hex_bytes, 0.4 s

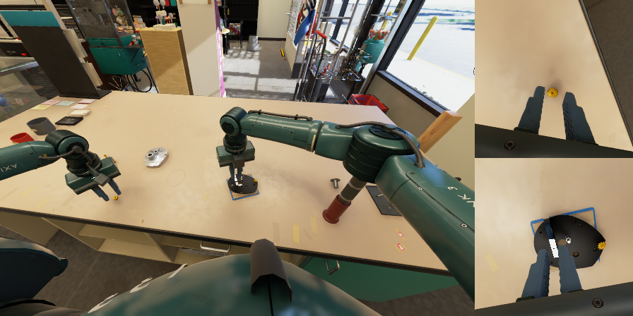R -5 442 382, 1 100 0, 96 -1 28, 13. L -412 465 317, -1 100 0, -74 -1 -67, 25. Base. Camera 504, 0 69 72, 100 0 0

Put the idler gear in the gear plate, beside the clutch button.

800800800800800800E2080580E885807800B4EC63800800800
